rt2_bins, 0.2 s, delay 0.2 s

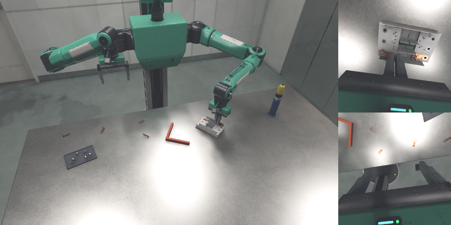R 470 -301 338, 0 0 -100, 0 -100 0, 110. L 603 205 61, 0 1 -100, -81 -58 0, 4. Base. Camera 1457 -287 943, -74 19 -65, 25 97 -1

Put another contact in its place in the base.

0 128 128 128 128 128 128 0 128 128 125 128 128 128 245 128 128 128
